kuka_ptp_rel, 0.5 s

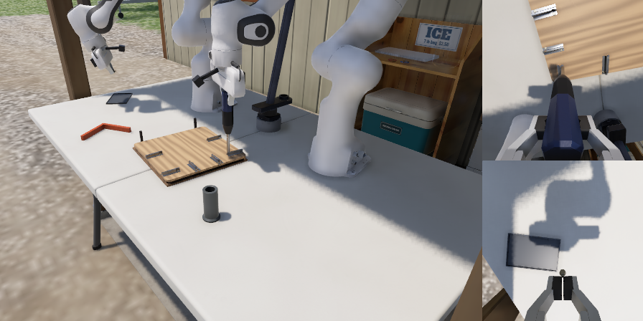R joints -105 14 63 135 -19 62 -179, 368 -651 163, -33 19 -92, 49 87 1, 2. L joints 20 -30 30 164 21 45 14, 294 113 218, 0 0 -100, -29 -96 0, 33. Camera 945 966 587, -56 -67 -48, -77 64 0

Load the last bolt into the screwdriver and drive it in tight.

R: GRIP(0.0)
L: PTP_REL {A1 -0.10, A2 -0.42, A3 -0.24, A4 -0.44, A5 -0.21, A6 0.83, A7 -0.04}
L: GRIP(0.0)
